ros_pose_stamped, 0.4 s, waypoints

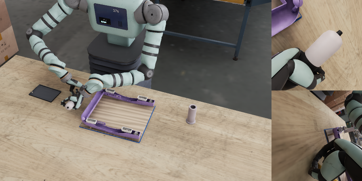R 396 -78 0, 29 11 -95, -39 92 -1, 0, tips 16 33 90, 16 43 92, 6 37 53. L 530 -80 62, 37 -92 -9, -32 -22 92, 0, tips 13 -31 102, 17 -37 103, 4 -35 101. Base. Camera 1477 688 1132, -71 -28 -64, -37 93 1
right_pose: {position: {x: 0.3957, y: -0.0778, z: -0.0003}, orientation: {x: -0.197, y: 0.968, z: 0.026, w: 0.154}}
right_gripper: {position: 0.0000}
right_thumb: {thumb_x: 0.0160, thumb_y: 0.0326, thumb_z: 0.0901}
right_index: {index_x: 0.0164, index_y: 0.0427, index_z: 0.0916}
right_middle: {middle_x: 0.0056, middle_y: 0.0373, middle_z: 0.0533}
left_pose: {position: {x: 0.5297, y: -0.0802, z: 0.0618}, orientation: {x: 0.737, y: -0.001, z: 0.255, w: 0.626}}
left_gripper: {position: 0.0000}
left_thumb: {thumb_x: 0.0132, thumb_y: -0.0311, thumb_z: 0.1017}
left_index: {index_x: 0.0173, index_y: -0.0371, index_z: 0.1032}
left_middle: {middle_x: 0.0036, middle_y: -0.0353, middle_z: 0.1007}
base: {forward: 0.0000, left: 0.0000, turn_left: 0.000}

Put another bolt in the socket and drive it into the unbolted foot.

right_pose: {position: {x: 0.3977, y: -0.0776, z: -0.0008}, orientation: {x: -0.197, y: 0.968, z: 0.026, w: 0.155}}
right_gripper: {position: 0.0005}
right_thumb: {thumb_x: 0.0173, thumb_y: 0.0443, thumb_z: 0.0831}
right_index: {index_x: 0.0182, index_y: 0.0319, index_z: 0.0845}
right_middle: {middle_x: 0.0056, middle_y: 0.0373, middle_z: 0.0538}
left_pose: {position: {x: 0.5251, y: -0.0826, z: 0.0611}, orientation: {x: 0.737, y: 0.002, z: 0.256, w: 0.626}}
left_thumb: {thumb_x: 0.0178, thumb_y: -0.0469, thumb_z: 0.0959}
left_index: {index_x: 0.0144, index_y: -0.0145, index_z: 0.0884}
left_middle: {middle_x: 0.0037, middle_y: -0.0352, middle_z: 0.1009}
